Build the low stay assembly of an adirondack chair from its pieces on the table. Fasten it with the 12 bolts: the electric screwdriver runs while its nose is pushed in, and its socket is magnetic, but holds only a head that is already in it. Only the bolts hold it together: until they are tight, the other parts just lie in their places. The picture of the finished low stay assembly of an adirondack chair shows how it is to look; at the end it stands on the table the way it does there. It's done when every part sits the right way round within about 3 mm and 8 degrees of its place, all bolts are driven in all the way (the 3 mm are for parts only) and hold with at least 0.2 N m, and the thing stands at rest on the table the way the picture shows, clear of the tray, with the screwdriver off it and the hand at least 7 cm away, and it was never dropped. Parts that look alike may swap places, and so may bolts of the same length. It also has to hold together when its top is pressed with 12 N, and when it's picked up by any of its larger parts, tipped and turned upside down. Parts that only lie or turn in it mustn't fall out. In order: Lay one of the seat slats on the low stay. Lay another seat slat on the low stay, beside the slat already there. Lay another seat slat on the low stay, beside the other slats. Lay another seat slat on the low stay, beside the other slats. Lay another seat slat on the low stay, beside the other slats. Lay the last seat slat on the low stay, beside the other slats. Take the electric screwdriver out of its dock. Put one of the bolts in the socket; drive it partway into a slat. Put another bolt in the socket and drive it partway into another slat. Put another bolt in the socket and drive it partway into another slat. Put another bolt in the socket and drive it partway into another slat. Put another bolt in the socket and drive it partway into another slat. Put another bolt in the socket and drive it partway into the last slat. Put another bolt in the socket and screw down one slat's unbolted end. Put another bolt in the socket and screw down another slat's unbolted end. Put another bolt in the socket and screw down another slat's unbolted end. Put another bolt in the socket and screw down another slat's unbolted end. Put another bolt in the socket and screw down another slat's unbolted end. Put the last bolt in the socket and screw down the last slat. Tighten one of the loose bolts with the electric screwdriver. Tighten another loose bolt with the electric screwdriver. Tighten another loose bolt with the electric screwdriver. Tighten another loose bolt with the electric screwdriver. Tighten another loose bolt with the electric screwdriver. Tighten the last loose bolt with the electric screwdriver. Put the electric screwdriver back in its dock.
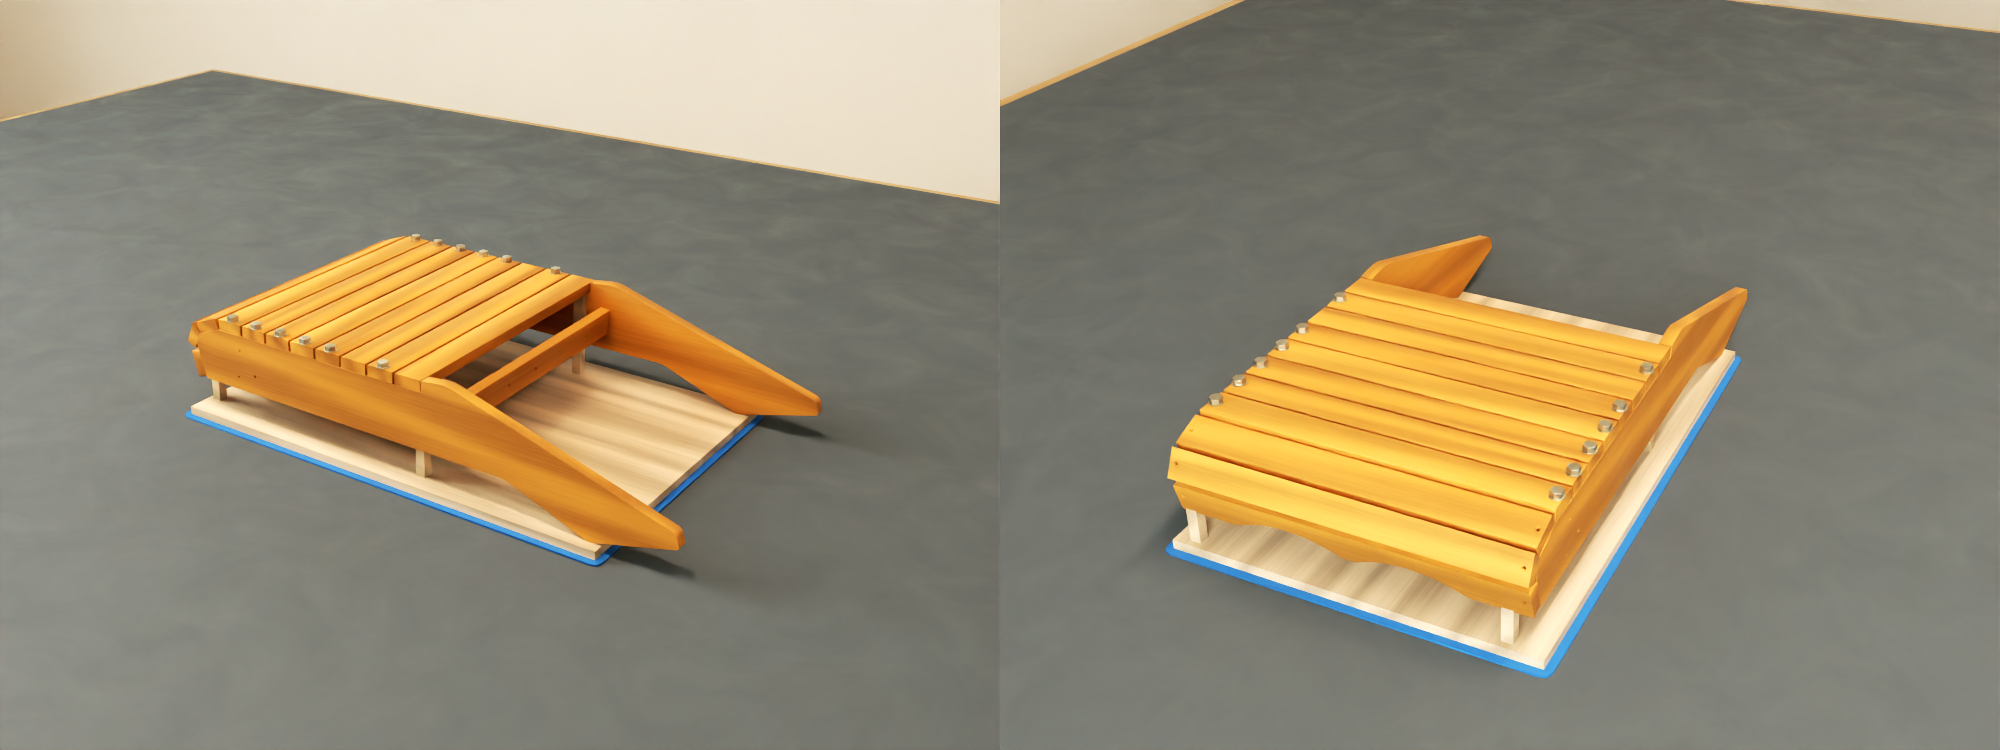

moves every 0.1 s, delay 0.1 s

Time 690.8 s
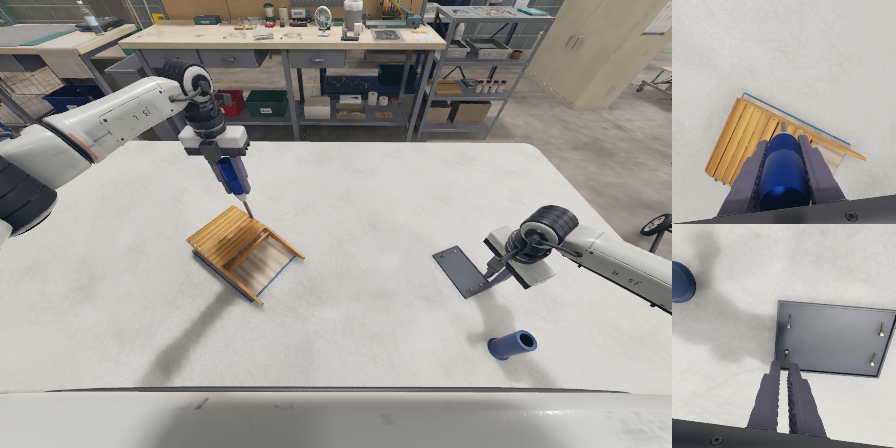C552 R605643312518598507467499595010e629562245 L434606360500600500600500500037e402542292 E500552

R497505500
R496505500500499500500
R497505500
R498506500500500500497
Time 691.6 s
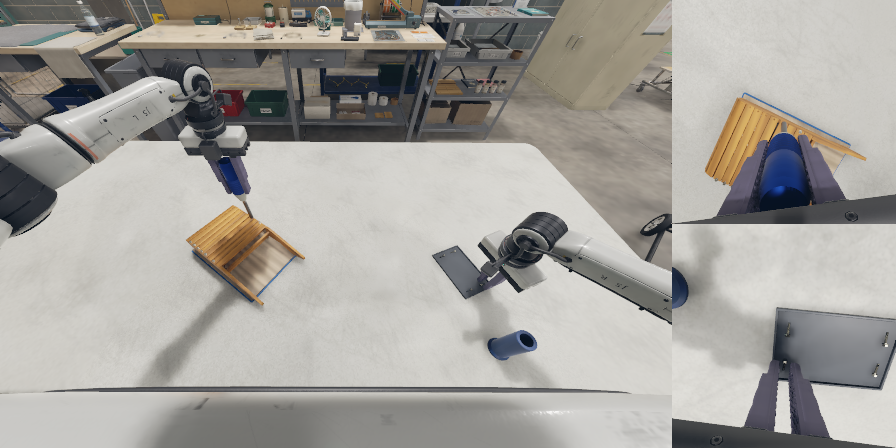C552 R603648312518598507466499594013e628564245 L434606360500600500600500500037e402542292 E500552

R500502500
hold
hold
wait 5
R500502500500500500494
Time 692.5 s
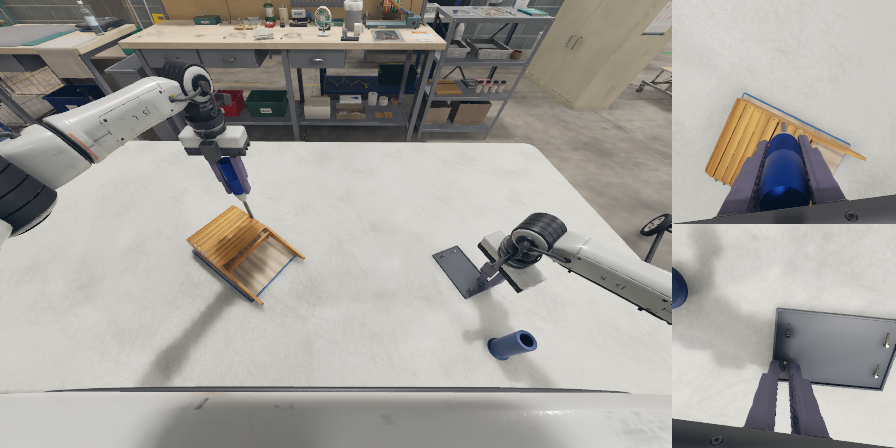C552 R603648312518598507466499594013e628564245 L434606360500600500600500500037e402542292 E500552

hold
hold
hold
hold
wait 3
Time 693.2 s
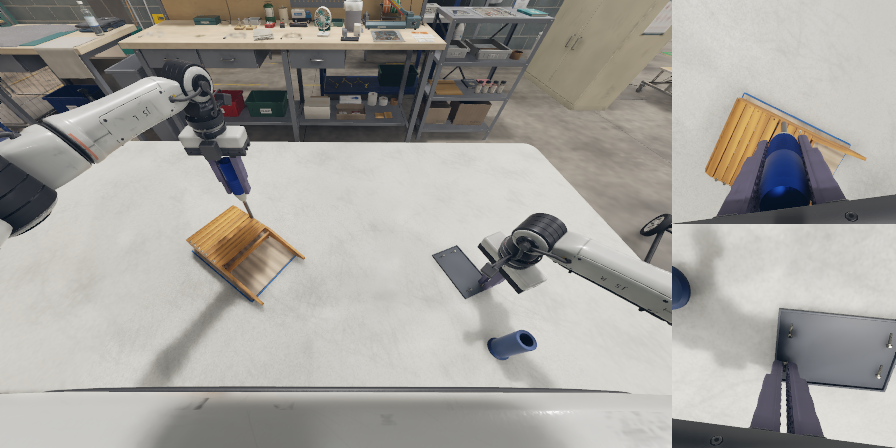C552 R603648312518598507466499594007e628564245 L434606360500600501600500500037e402542292 E500552

R498502503
R496502505
R494502506
R493502506
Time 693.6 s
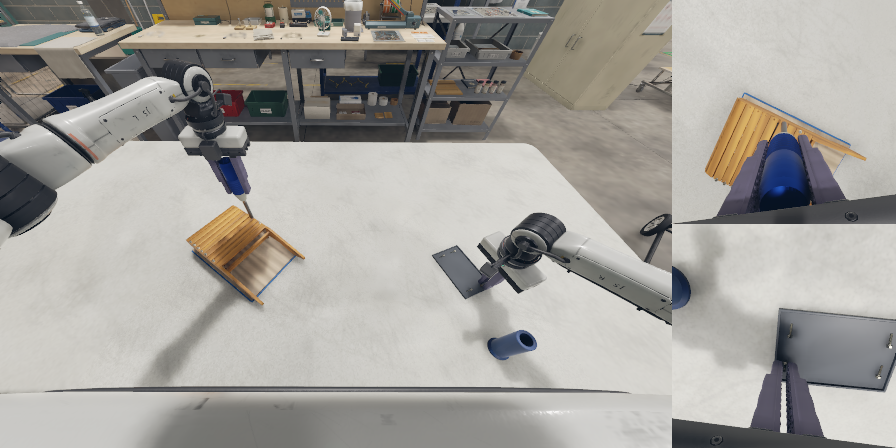C552 R603648312519598506466500594007e628565246 L434606360500600501600500500037e402542292 E500552

R493502505
hold
R499501501501500500504
hold
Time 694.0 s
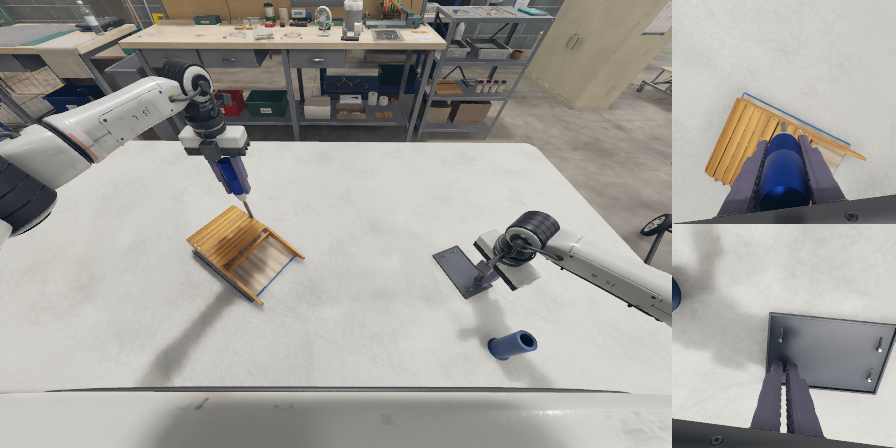C552 R601648313518598507466499594007e627566247 L434606360501600500600499500037e402542292 E500552

hold
hold
R500500500
hold
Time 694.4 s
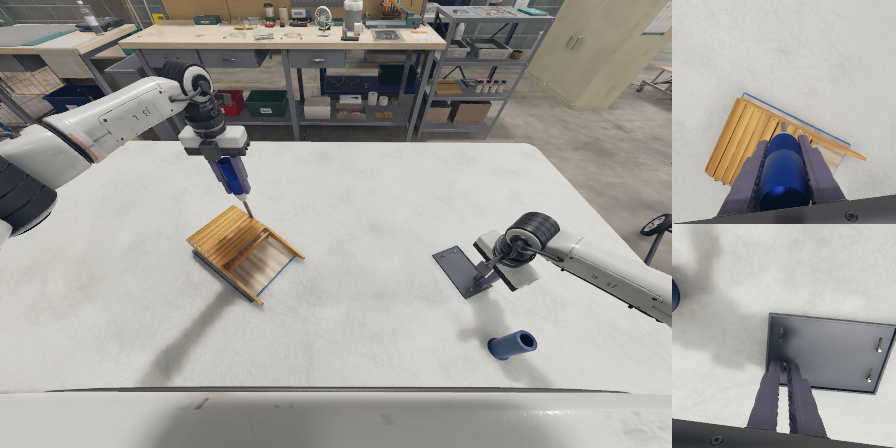C552 R601648313518598508466498594011e627566246 L434606360500600500600500500037e402542292 E500552

R500498500
R500496501
R502494501499500502500
R505493502497500507500
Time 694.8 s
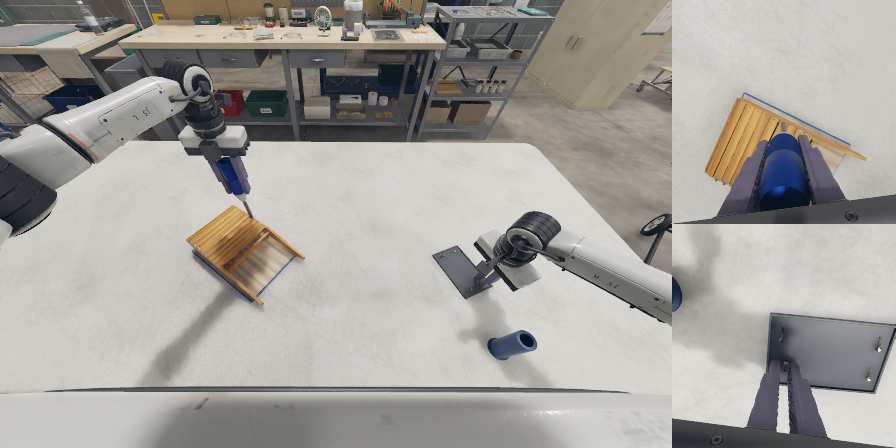C552 R601647313518598508466498594011e628565246 L434606360500600500600500500037e402542292 E500552

R506493503497500509500
R504495503497500507500
R503497501498499505500
hold
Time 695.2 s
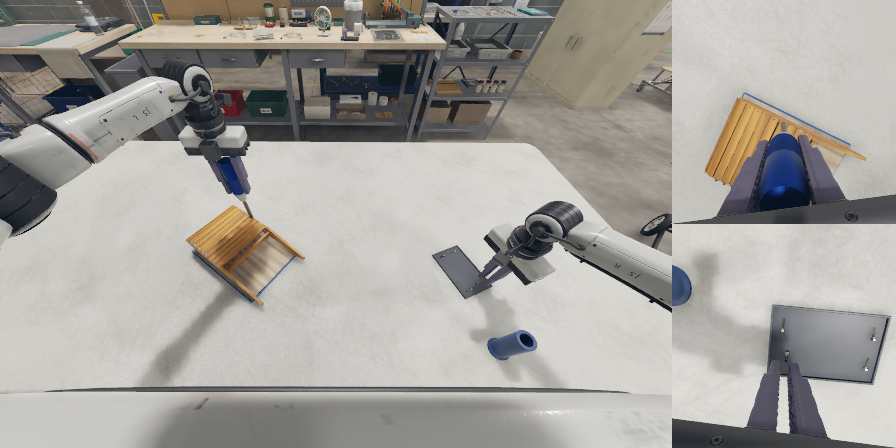C552 R603644314508600504466499594011e629562246 L434606360500600500600500500037e402542292 E500552

R501500500500500501500
R500500501
hold
hold
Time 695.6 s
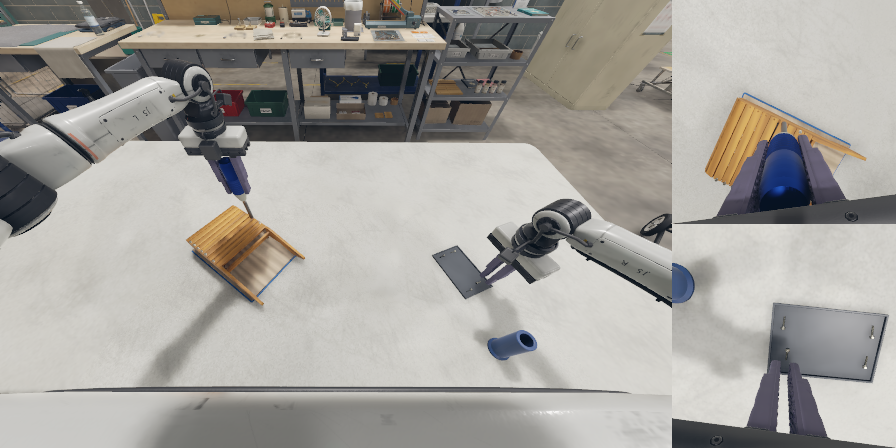C552 R604644314505600503466498594011e629562245 L434606360500600500600500500037e402542292 E500552

hold
hold
hold
hold
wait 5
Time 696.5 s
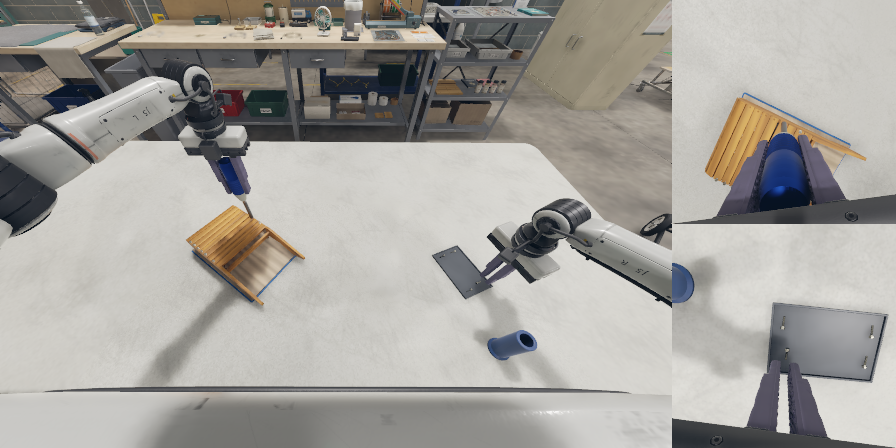C552 R604644314505600504466498594011e629562245 L434606360500600500600500500037e402542292 E500552

hold
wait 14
R499502500
R497504500499499500500
R497506500
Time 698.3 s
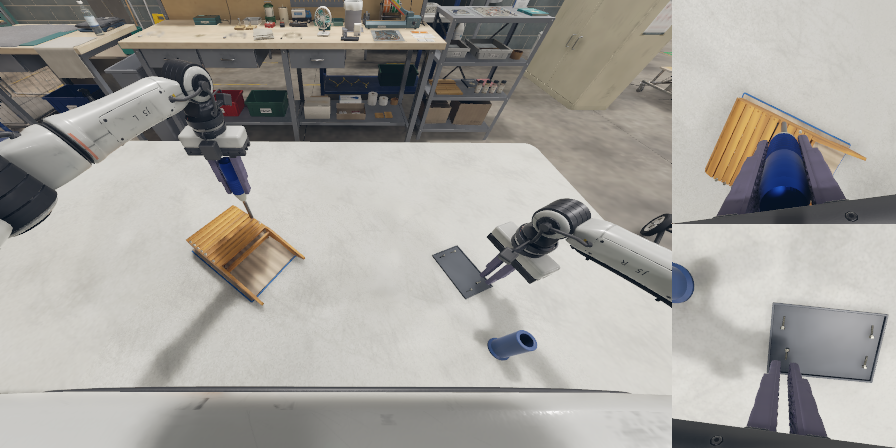C552 R604644314505600504466498594011e629562245 L434606360500600500600500500037e402542292 E500552

R498506500500499500500
R498507500500499500500
R498507500500499500500
R498506501
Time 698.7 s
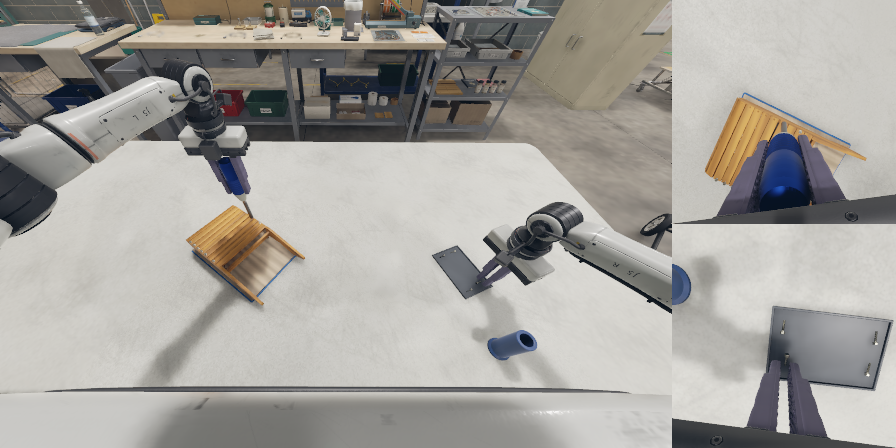C552 R603647314505600503464499593011e629563246 L434606360500600500600500500037e402542292 E500552

R499506501
R500505500
R501503500
R500503500
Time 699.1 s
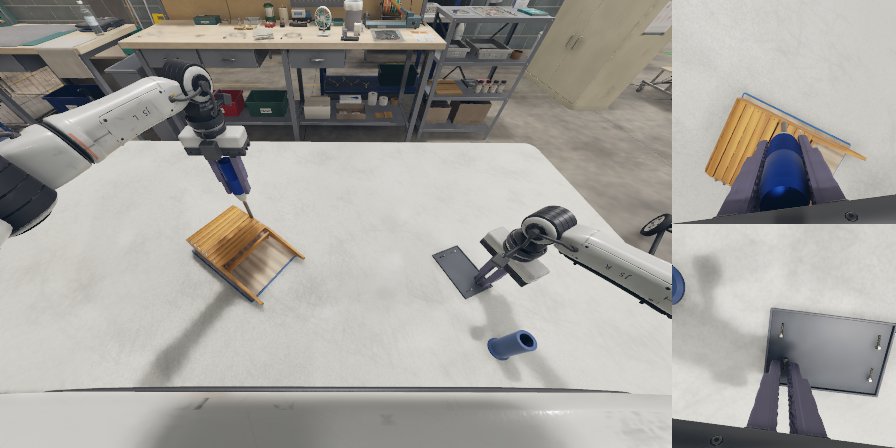C552 R602649314505600503464499593011e628564246 L434606360500600500600500500037e402542292 E500552

hold
R500502500
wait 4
Re501494502
hold
hold
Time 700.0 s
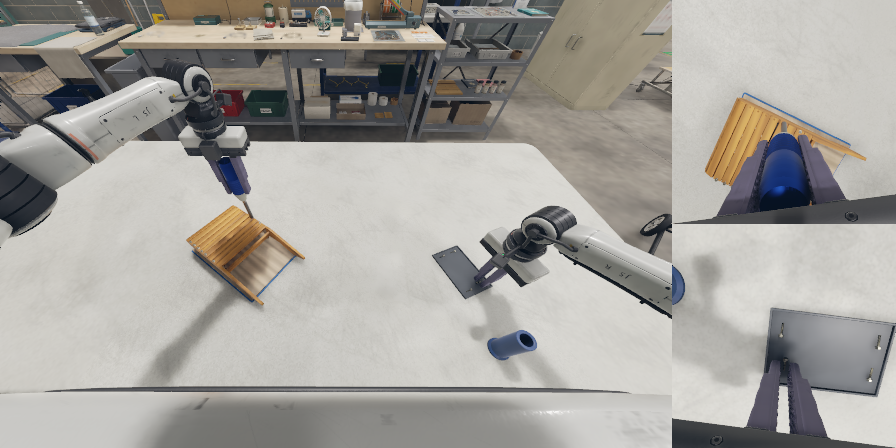C552 R602649314505600503464499593011e628564247 L434606360500600500600500500037e402542292 E500552

hold
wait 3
R500502500500500500490
hold
hold
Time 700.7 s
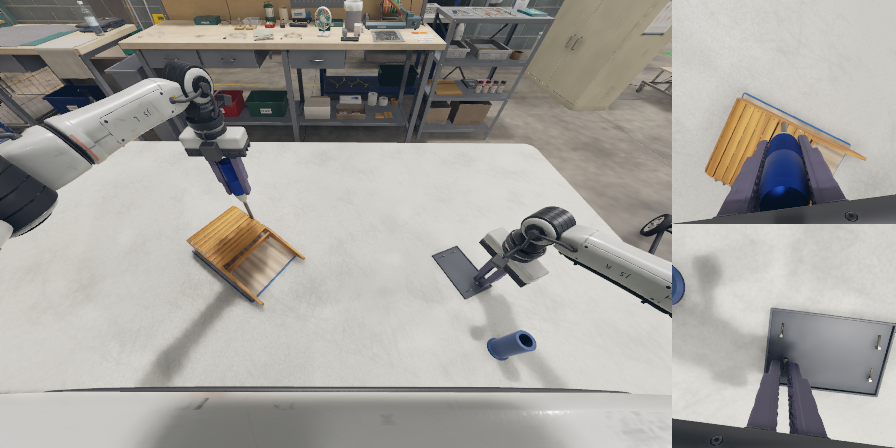C552 R602649314505600503464499593011e628563247 L434606360500600500600500500037e402543292 E500552

hold
hold
R500502501
hold
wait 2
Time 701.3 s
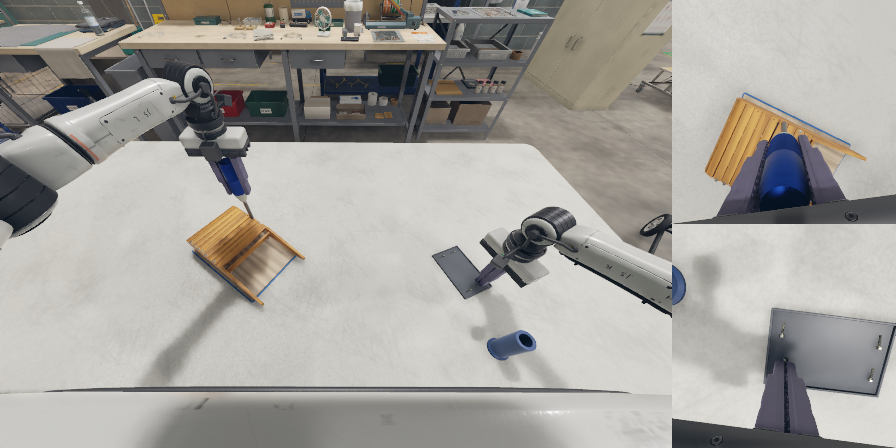C552 R602649314505600503463499593002e628563247 L434606360500600500600500500037e402543292 E500552

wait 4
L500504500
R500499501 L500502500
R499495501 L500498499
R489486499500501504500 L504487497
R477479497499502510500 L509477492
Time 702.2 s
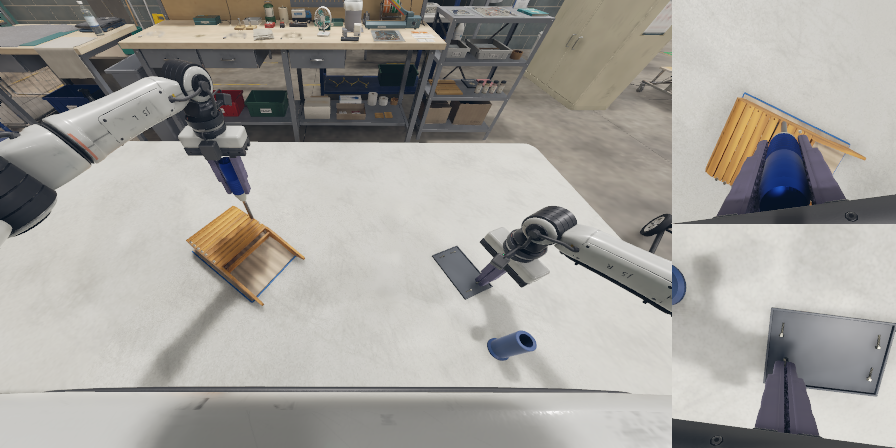C552 R602648314504600503464499593002e629562246 L434605360500600501600500500037e401542291 E500552

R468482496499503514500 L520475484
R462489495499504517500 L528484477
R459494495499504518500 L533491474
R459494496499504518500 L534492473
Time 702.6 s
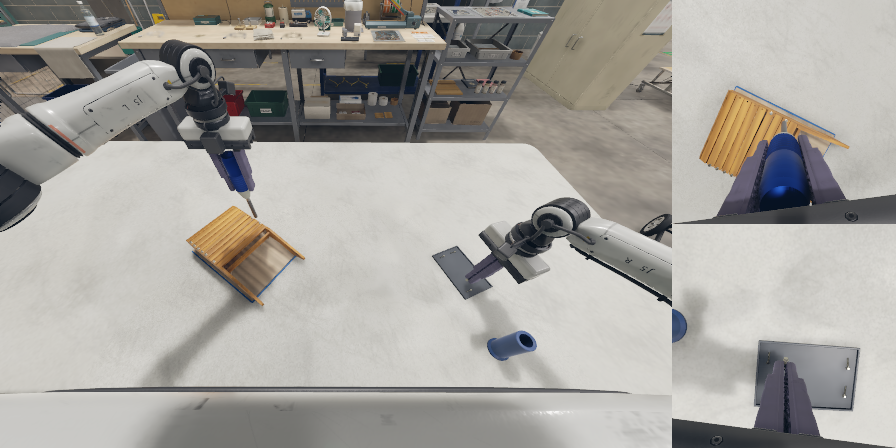C552 R589641312486599502469494595003e630561245 L442598354500600501600500500037e400540291 E500552

R459492495499504518500 L534492473
R459491495498504518500 L534492473
R460492495498504518500 L534493473
R460492494498504518500 L534492473
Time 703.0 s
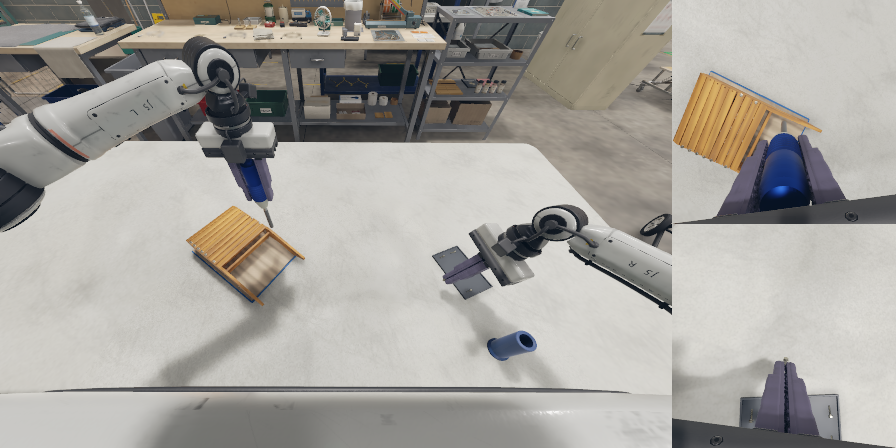C552 R569637310457590501478488597002e629563243 L459594340500600501600500500037e403540292 E500552

R460492495498504517500 L534491473
R460491496497504517500 L534491474e513489507
R459491495497503518500 L534492474
R460491495497503518500 L534492474
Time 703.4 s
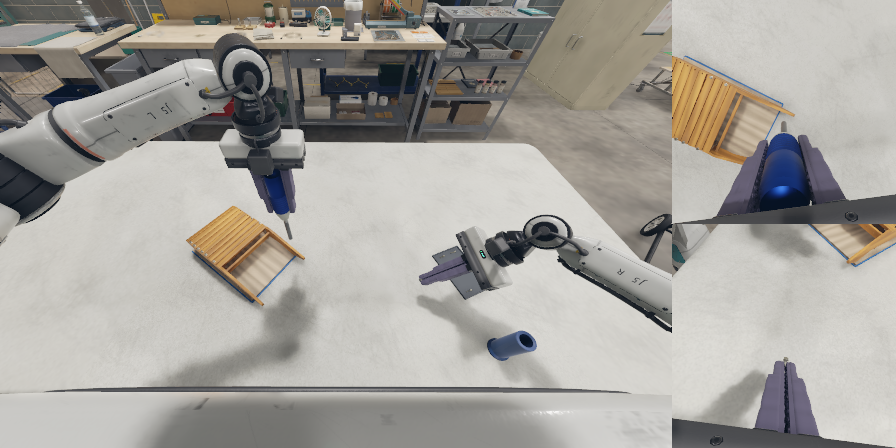C552 R553634308437578501487487598002e628567242 L472591330500600501600500500037e407538294 E500552

R461491495497503518500 L534492473
R461490495497503518500 L533491473e520487508
R461490495496502517500 L533491474e521480507
R462490495496502517500 L533491474
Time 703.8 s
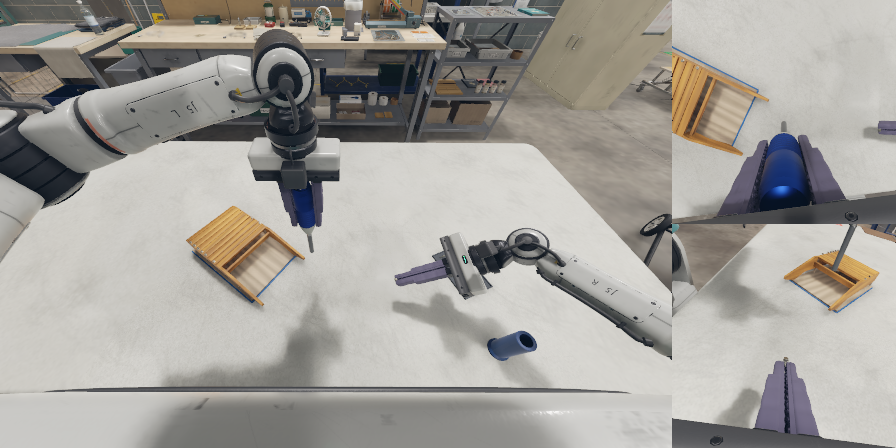C552 R536630306418558501494490599002e624574241 L487588318500600500600500500037e415534298 E500552

R462490496496502518500 L534492474
R463490495496502518500 L533492474
R469490495497501515500 L528492478
R475492496497501511500 L522494482
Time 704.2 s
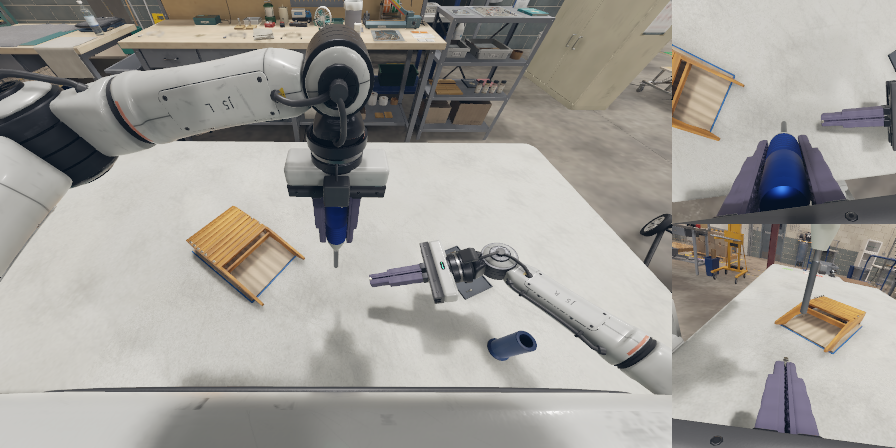C552 R519625304406534500499496600002e616585240 L502585306500600500600500500037e428530301 E500552

R481495498498501508500 L514500489
R486497498499500506500 L507505495
R492498499499500504500 L503505498
R496498500 L501503498
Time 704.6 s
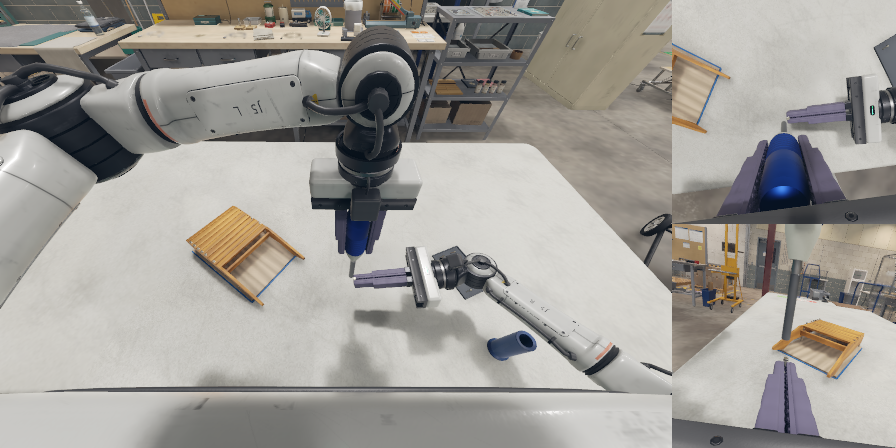C552 R510623302402520500500499600002e610591239 L509585301500600500600500500037e434530301 E500552

L500501499
hold
hold
hold
hold
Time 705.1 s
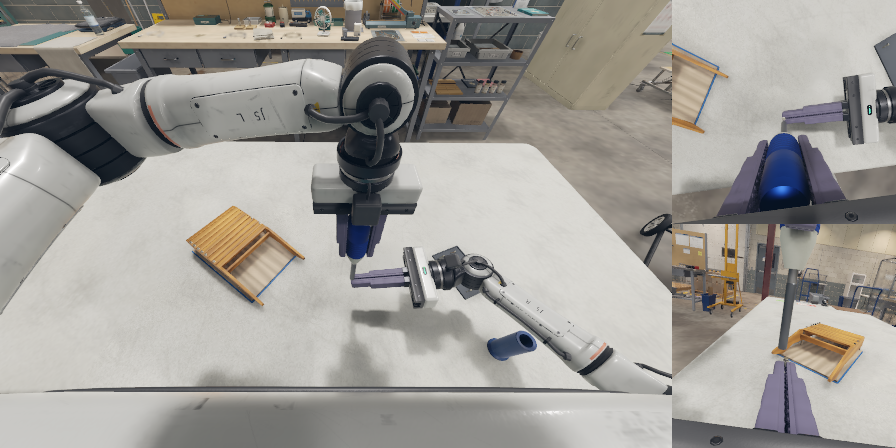C552 R509622302402519500500499600002e609591239 L509586301500600500600500500037e434530301 E500552

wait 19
L500500501
L500502502
L501503503
L501503503
R500499499 L501504502
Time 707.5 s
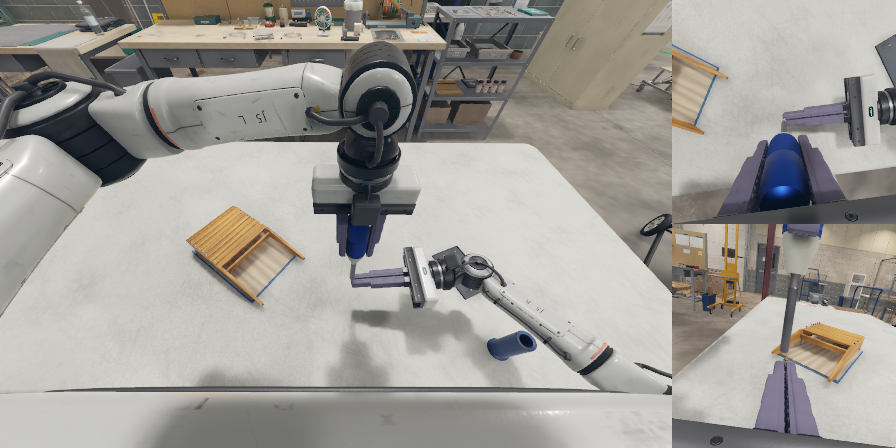C552 R509622302402519500500499600002e609591239 L510587302500600500600500500037e434531301 E500552

L500503501
R500500500 L500502500
L500501500
L500501500
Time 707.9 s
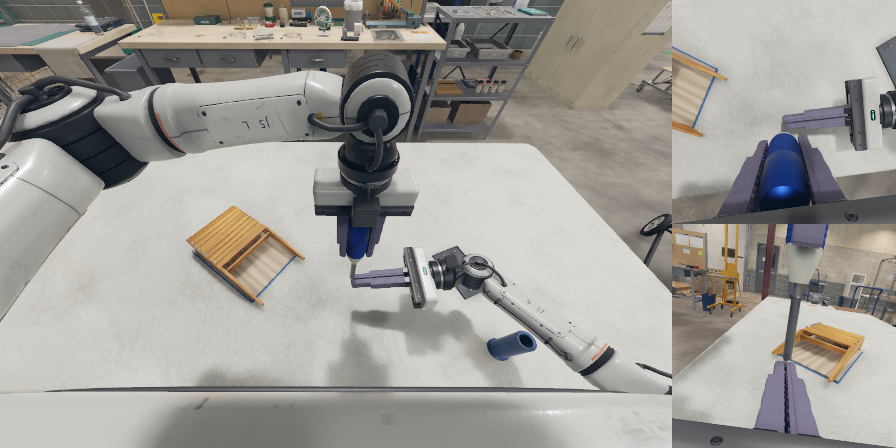C552 R509622302402519500500499600002e610591239 L510589302501600500600499500037e434532301 E500552

hold
hold
hold
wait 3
R500499500500500501500 Le499496500
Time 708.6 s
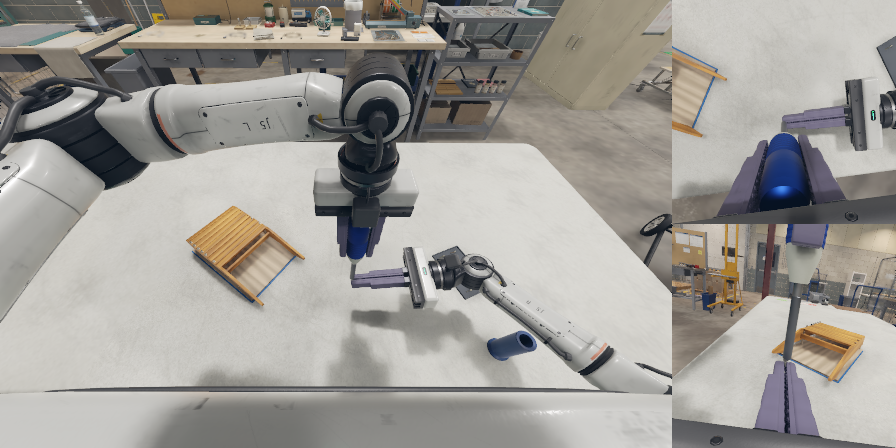C552 R509623302402520500500499600002e610591239 L510589302500600500600500500037e434532301 E500552

hold
hold
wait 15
L500500498
L500500497
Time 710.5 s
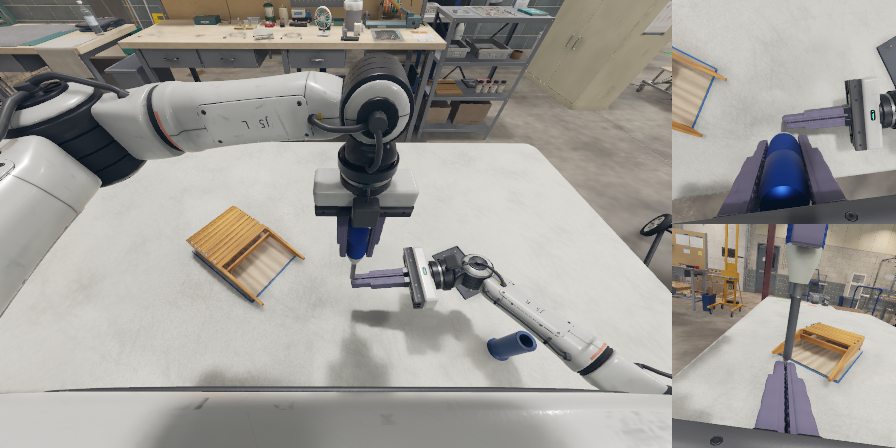C552 R509623302402519500500499600002e609591239 L510589302501600500600499500037e434531301 E500552

L500499497
R500500500
L500499500
L499500503
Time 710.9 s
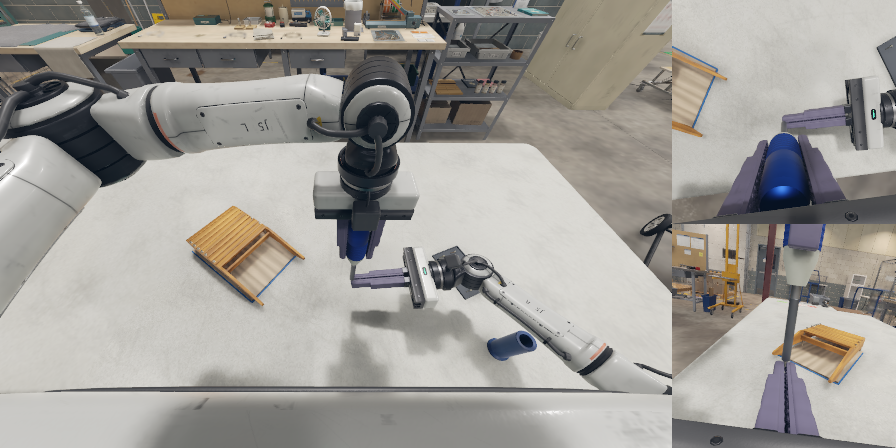C552 R509622302402519500500499600002e609592239 L510589302500600501600500500037e434531301 E500552

L499500504
hold
L501500500
L503500497
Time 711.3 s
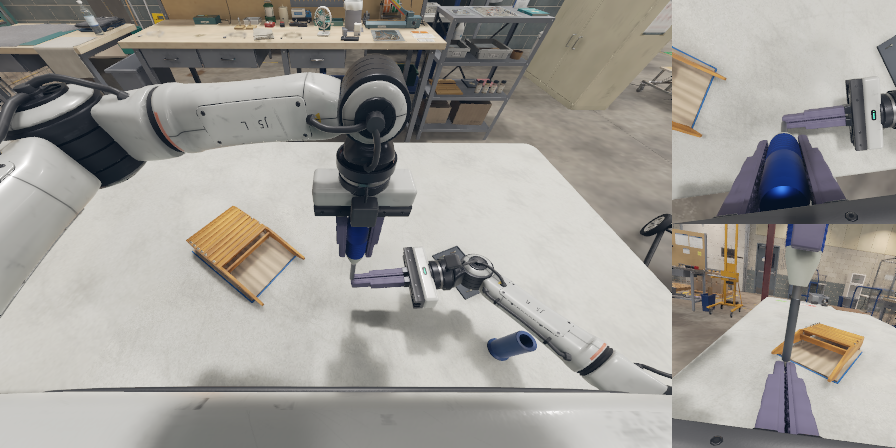C552 R509622302402519500500499600002e609591239 L509590303501600499600499500037e434531301 E500552

hold
L502499498
L500499499
L499500500
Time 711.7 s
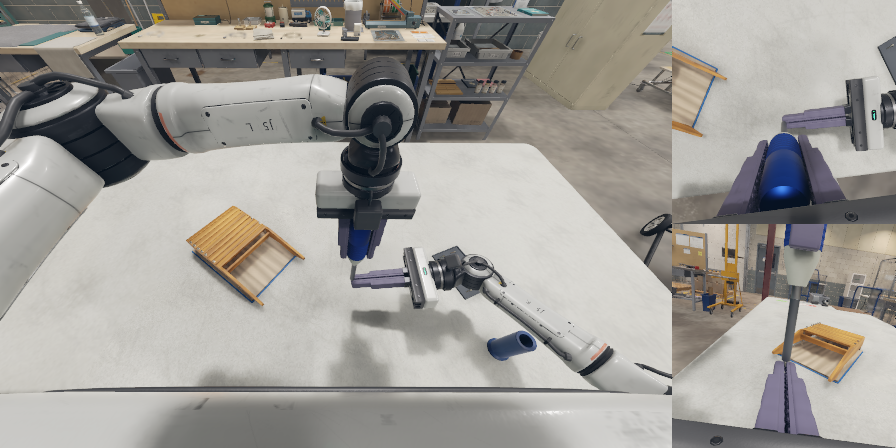C552 R509623302402519500500499600002e609591239 L510590302500600501600500500037e435531302 E500552

L499500501
hold
L500499500500512500500
L500500500500531500500
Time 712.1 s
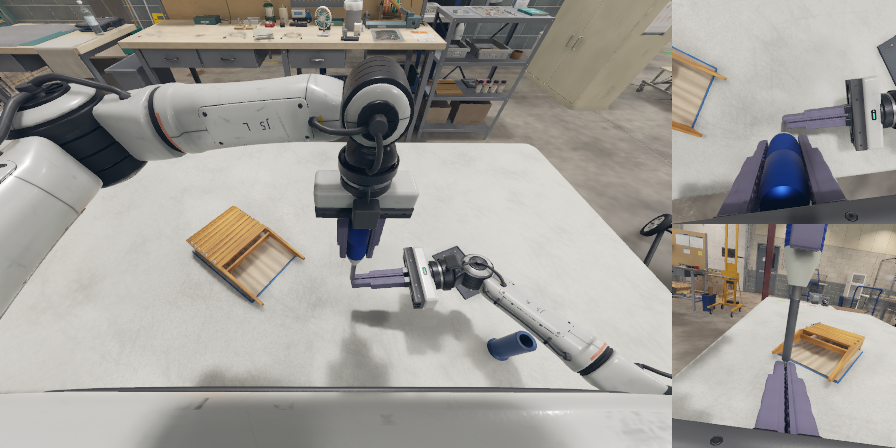C552 R509623302402519500500499600002e609591239 L510590302500600500600500500037e434531301 E500552

L500500500500542500500
L500500500500545500500
L500499500500545499500
L500499500500545499500
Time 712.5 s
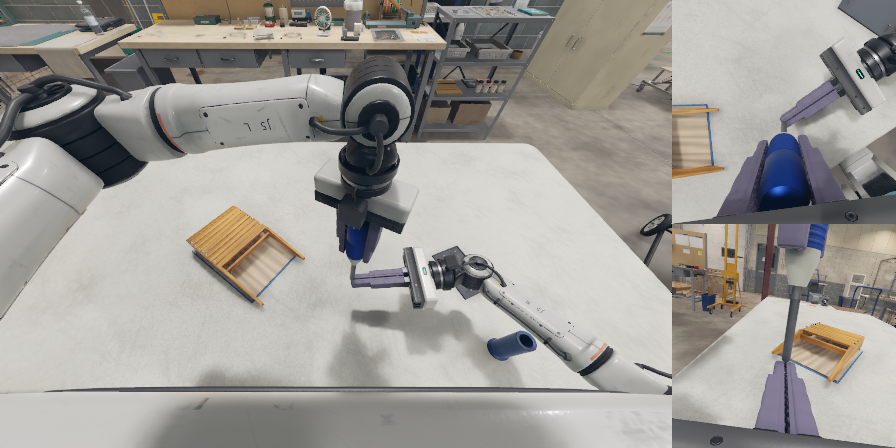C552 R509623302402519500500499600002e609591239 L510590302500600500584500446037e434531301 E500552

L500500500500545500500
L500500499500528500500
L500500499500505499500
L500500500500493499500
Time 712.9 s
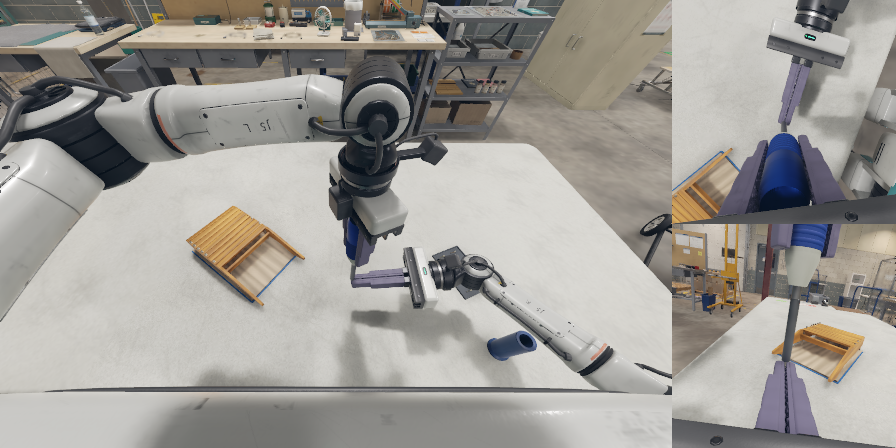C552 R509622302402519500500499600001e609591239 L509590301500600500540500408037e434532301 E500552

L501499500500490500500
L501499500500493500500
hold
hold
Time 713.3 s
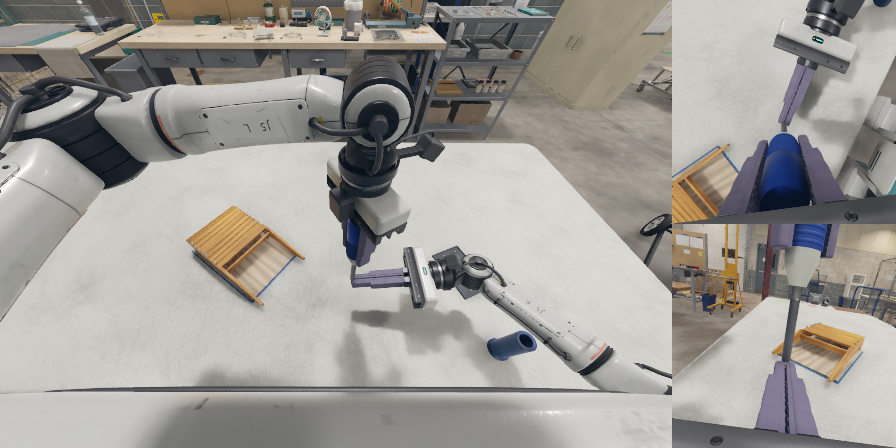C552 R509622302402519500500499600001e609591239 L509590302500600500550500413037e434532301 E500552

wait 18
R500500500500500500515
R500500500500500500509
hold
hold
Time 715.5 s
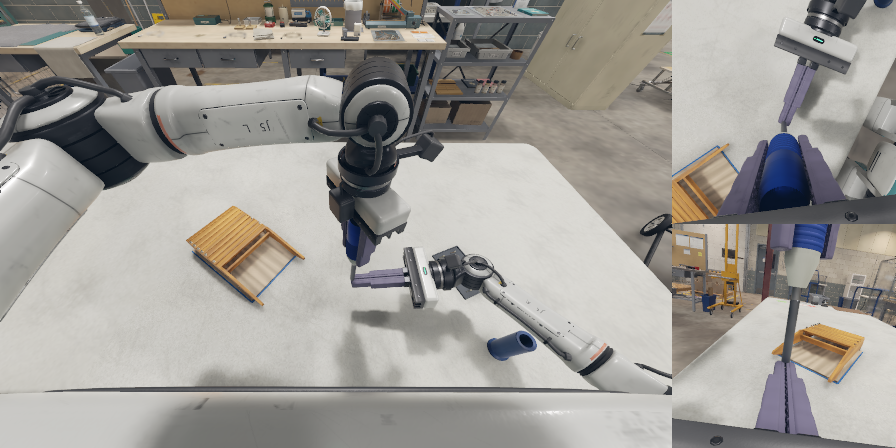C552 R509622302402519500500499600001e609591239 L509590302500600500550500413037e434532301 E500552

hold
hold
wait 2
L500498500
L500494500
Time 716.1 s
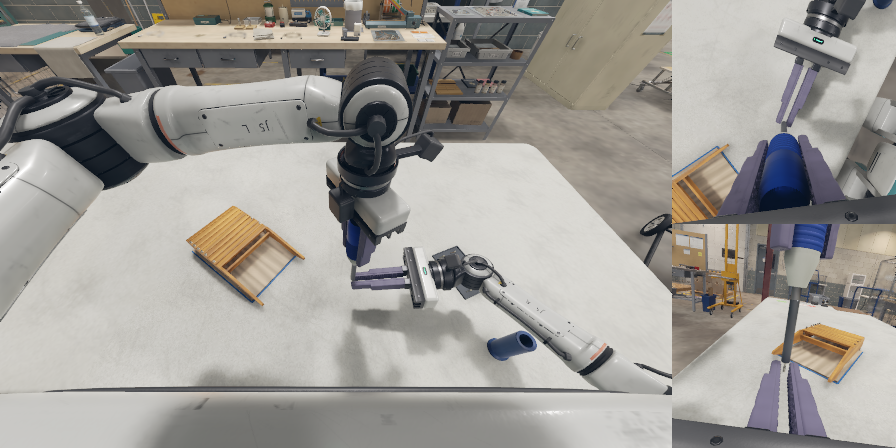C552 R509622302402519500500499600010e609591239 L509590302501600500550500413037e434532301 E500552

L500490500
L500489500
L500490500
L500492500
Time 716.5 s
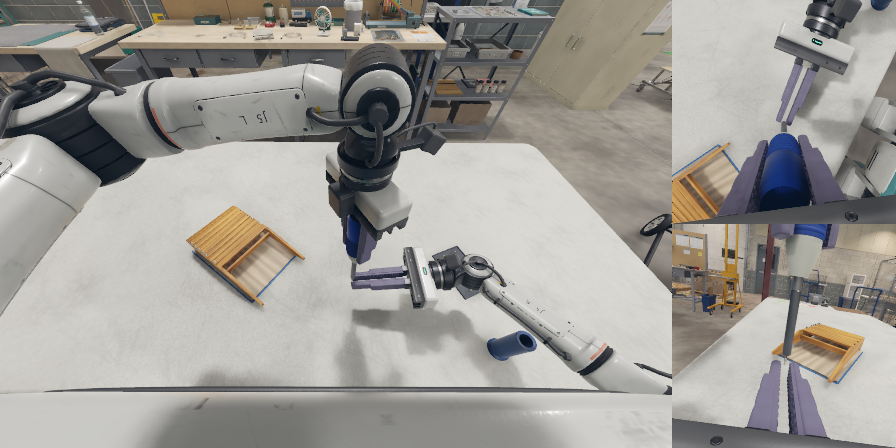C552 R509622302402519500500499600010e609591239 L509587302501600500550500413037e434530301 E500552

hold
hold
hold
hold
